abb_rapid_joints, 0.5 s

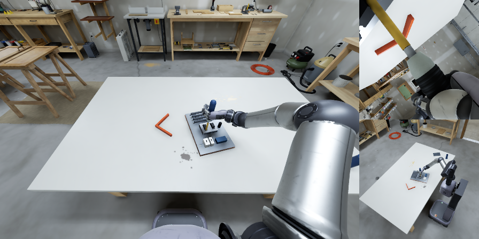R joints 121 31 5 88 -99 61 -62, 607 -149 940, 93 37 -9, -38 91 -15, 0, tips 14 55 98, 17 60 105, 4 32 102, -10 44 101. Torso joints 737. Base. Head 0 50. Camera 127 -2 1407, 65 0 -76, 0 -100 0
MoveAbsJ [120.7,31.0,5.3,87.7,-99.3,61.3,-62.1], vmax, fine, tool0;
g_MoveTo 0.0;
Set_thumb [14.0,55.1,98.3];
Set_index [17.4,60.3,104.8];
Set_middle [4.2,31.8,101.6];
Set_ring [-10.2,43.9,100.6];
Set_torso [737.4];
Set_base [0.0,0.0,0.0];
Set_head [-0.1,49.6];

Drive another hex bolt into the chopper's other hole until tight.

MoveAbsJ [125.1,31.4,3.8,90.9,-99.7,60.6,-61.8], vmax, fine, tool0;
Set_thumb [14.7,65.4,92.1];
Set_index [17.1,52.3,102.9];
Set_middle [4.2,29.5,100.4];
Set_ring [-10.2,43.8,100.6];
Set_base [0.0,0.1,0.0];
